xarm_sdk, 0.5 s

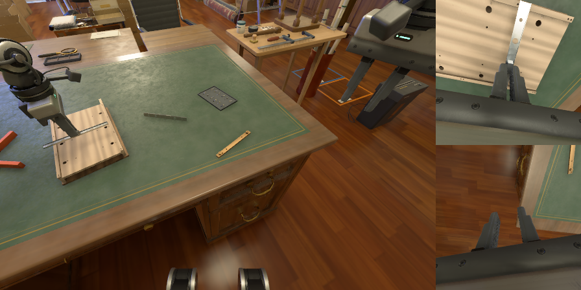R 389 -254 266, 0 -1 -100, 70 71 0, 30. L 475 413 96, 0 -1 -100, -82 -57 0, 7. Base. Head 0 50. Camera 117 0 460, 64 0 -77, 0 -100 0
right.set_servo_cartesian([389.4, -254.4, 265.5, -179.9, 0.4, 135.3])
right.set_gripper_position(230)
left.set_servo_cartesian([475.0, 413.2, 95.5, -180.0, -0.4, -55.5])
left.set_gripper_position(51)
base.move(0.0, 0.0, 0.0)
head.move(0.1, 50.0)

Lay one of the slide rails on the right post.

right.set_servo_cartesian([389.5, -254.4, 265.5, -179.9, 0.4, 135.3])
left.set_servo_cartesian([475.7, 413.2, 88.4, -180.0, 0.3, -56.0])
left.set_gripper_position(2)
head.move(0.1, 49.8)
